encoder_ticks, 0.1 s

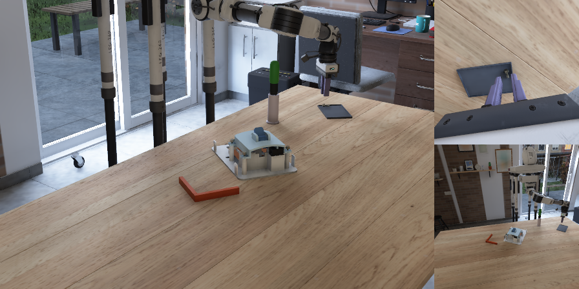R joints 12 90 -107 112 83 -74 -128, 570 302 64, 0 0 -100, -75 67 0, 20. Torso joints 683. Base. Camera 1662 -1781 779, -57 73 -37, 79 61 0
2187,3069,826,3320,2993,1205,595,20,683,0,0,2048

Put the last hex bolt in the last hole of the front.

2186,3066,823,3318,2990,1207,591,20,683,0,0,2048
